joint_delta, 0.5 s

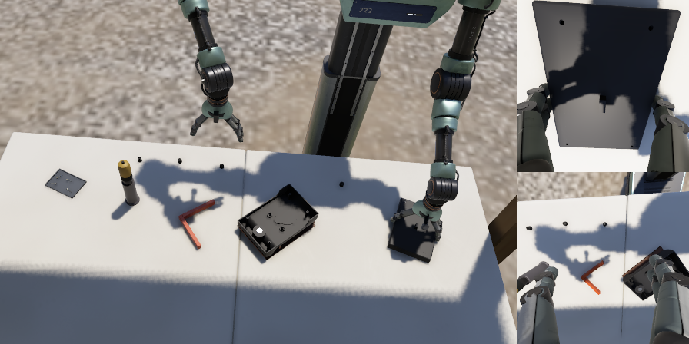R joints -41 85 112 68 -54 -63, 311 -468 1018, 0 0 -100, 0 100 0, 126, tips 0 -75 146, 12 74 147, -12 74 147. L joints 16 -2 46 -2 -62 71, 454 218 780, 0 0 -100, -34 -94 0, 126, tips 0 77 144, 12 -78 144, -12 -78 144. Torso joints 938. Base. Camera 1281 -384 2164, -59 4 -81, -4 100 7

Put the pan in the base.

R501498500499498499500 L458497636497404398497t500480506i500517506m500517506
